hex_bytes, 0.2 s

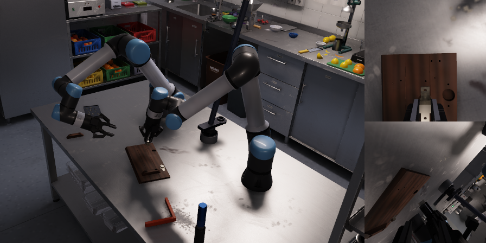R -315 999 1619, 89 42 17, 17 -65 74, 34. L -120 1040 1621, -20 98 7, 93 16 33, 14. Camera 1892, 3 50 87, 100 -5 0

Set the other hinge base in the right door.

96781770196B8F7B599917D091F8DF6AD6DD7CBFE9
